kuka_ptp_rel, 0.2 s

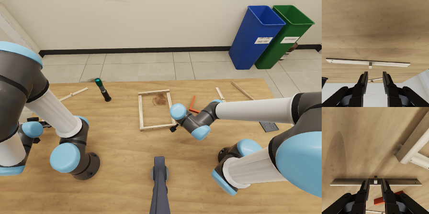R joints 40 -1 143 137 111 102, 274 -181 49, 18 -33 -93, 88 48 0, 26. L joints -97 -6 153 139 51 -103, 315 697 61, 64 -3 -77, 5 100 -1, 34. Camera -91 -2 850, 53 -2 -85, -3 -100 0

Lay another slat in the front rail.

R: PTP_REL {A1 7.54, A2 5.45, A3 -4.16, A4 -6.44, A5 9.07, A6 10.30}
L: PTP_REL {A1 5.38, A2 2.43, A3 -1.19, A4 14.15, A5 6.30, A6 22.80}
